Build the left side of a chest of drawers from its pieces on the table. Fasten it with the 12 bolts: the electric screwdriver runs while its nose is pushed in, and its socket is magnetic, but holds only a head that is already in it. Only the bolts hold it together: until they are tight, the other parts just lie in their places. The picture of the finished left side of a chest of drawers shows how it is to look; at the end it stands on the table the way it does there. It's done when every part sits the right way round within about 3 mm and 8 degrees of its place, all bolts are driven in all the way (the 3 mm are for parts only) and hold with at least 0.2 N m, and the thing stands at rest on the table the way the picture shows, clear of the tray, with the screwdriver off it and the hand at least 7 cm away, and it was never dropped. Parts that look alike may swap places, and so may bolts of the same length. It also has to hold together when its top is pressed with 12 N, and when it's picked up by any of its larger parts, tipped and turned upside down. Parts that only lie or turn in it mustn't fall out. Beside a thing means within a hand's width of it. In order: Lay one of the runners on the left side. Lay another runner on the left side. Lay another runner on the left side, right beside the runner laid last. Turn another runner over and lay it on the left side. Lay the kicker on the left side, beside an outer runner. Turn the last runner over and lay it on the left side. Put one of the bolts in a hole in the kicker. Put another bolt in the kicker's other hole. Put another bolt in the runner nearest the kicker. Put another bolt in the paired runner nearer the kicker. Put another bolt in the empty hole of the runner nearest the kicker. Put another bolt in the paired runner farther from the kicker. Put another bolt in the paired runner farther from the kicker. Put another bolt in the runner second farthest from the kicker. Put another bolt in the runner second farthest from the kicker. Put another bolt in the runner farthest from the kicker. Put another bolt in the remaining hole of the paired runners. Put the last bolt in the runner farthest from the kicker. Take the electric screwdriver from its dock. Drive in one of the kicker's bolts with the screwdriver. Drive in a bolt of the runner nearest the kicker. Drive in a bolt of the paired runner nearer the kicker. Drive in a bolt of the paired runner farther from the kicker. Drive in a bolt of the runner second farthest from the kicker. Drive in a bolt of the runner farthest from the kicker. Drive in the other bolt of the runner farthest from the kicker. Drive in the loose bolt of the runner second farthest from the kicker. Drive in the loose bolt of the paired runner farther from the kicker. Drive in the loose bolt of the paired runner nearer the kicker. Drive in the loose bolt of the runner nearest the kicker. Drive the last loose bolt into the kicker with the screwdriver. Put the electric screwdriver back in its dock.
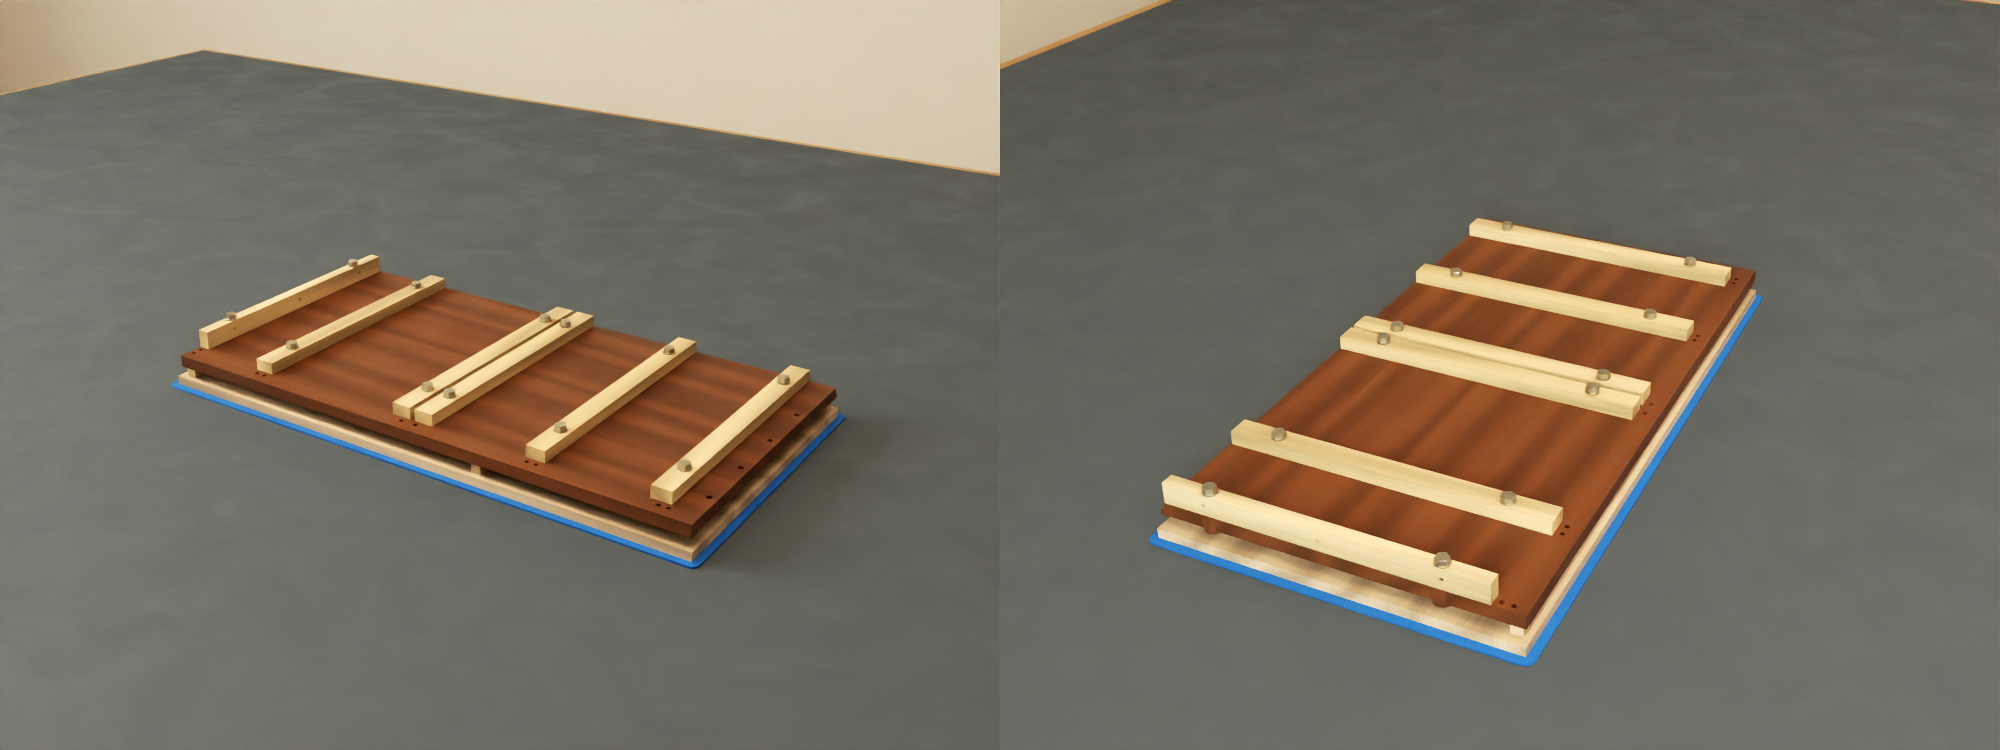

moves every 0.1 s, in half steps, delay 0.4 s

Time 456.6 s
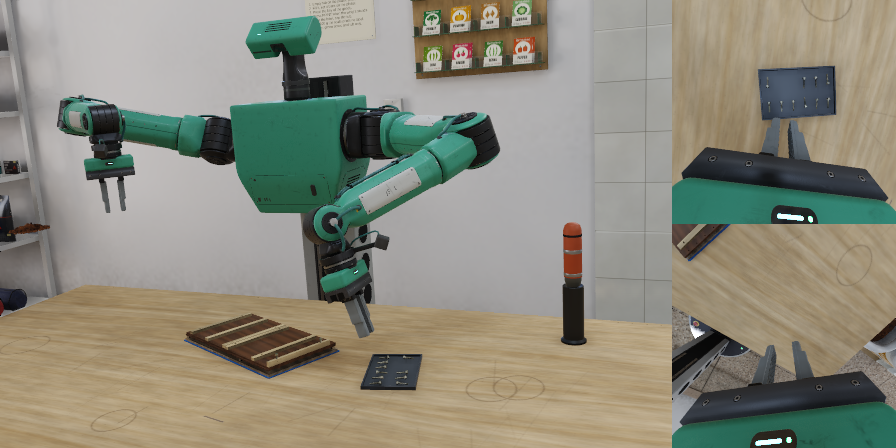C511 R362566677501600500406501466025e318509760 L507616569528595486459499409014e568534622

L540528509492490475500
L527526505495494485500
L514518502
hold
L499498503500500500500
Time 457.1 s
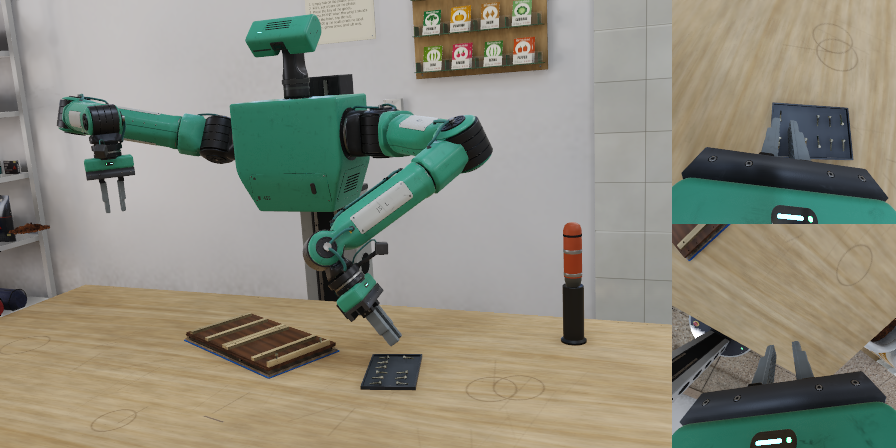C511 R362566677501600500406501466025e318509760 L522622572559579483472500404014e564535620

L499498503
hold
hold
hold
hold
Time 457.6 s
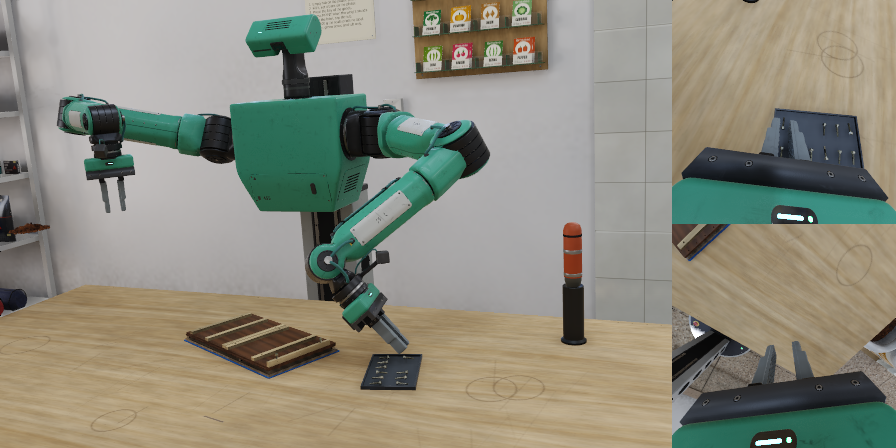C511 R362566677501600500406501466025e318509760 L524625572563576483474500404014e562537619

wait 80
L503500501
L510504497500498500500
L513510496
L507510497
L501506497
L498502496
hold
L499498498
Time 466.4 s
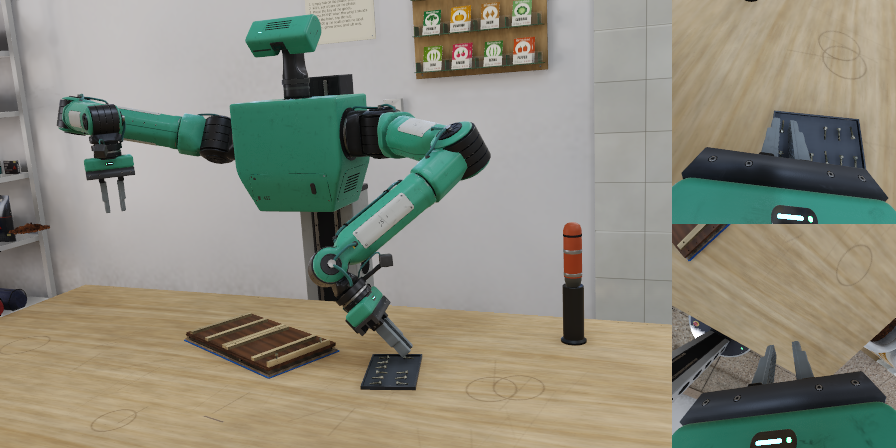C511 R362566677501600500406501466025e318509760 L526626571563576483475500403014e562538619

L501498497
L500498496
hold
L499498498
hold
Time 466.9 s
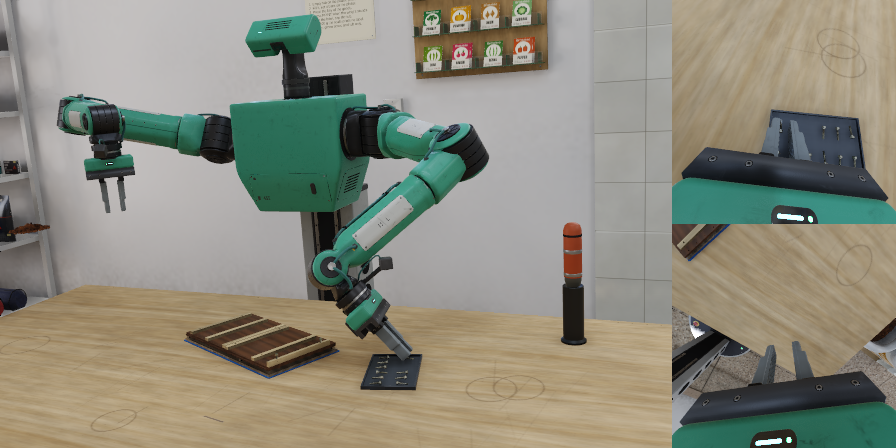C511 R362566677501600500406501466025e318509760 L525627570563576483474500403014e561539619

L500498500
L501496502
L502492504500498500500e489494496
Re500500496 L500490504500492500500
L496490506500484500500
